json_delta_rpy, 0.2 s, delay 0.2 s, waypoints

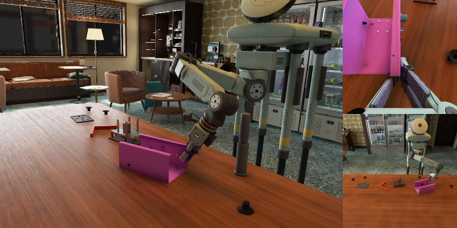R 711 91 47, 18 -50 -85, -94 -33 0, 1. Base. Camera 1308 751 419, -61 -76 -24, -78 62 2

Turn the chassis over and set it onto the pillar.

{"arm": {"position": {"x": 1.6, "y": -4.5, "z": 24.0}, "rotation": {"roll": 6.8, "pitch": 2.1, "yaw": 0.0}, "grip": 0.00}, "base": {"forward": 0.0, "left": 0.3, "turn_left": 0.0}}
